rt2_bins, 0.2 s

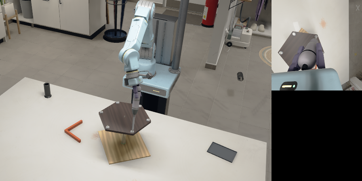R 643 157 386, 35 40 -85, 93 0 38, 34. Base. Camera 1850 564 1266, -79 -27 -56, -36 93 6

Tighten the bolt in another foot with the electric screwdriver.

0 128 128 130 128 128 128 253 128 128 128
